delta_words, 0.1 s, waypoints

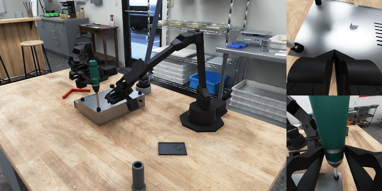R -227 362 951, 66 32 -68, -72 2 -69, 37. L -166 498 1004, -47 77 42, 65 -2 76, 0. Camera 587, -1 41 91, 100 2 0

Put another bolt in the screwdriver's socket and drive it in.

R left 1 up 25 near 1 tipaway 1 close 10 L right 0 tipleft 1
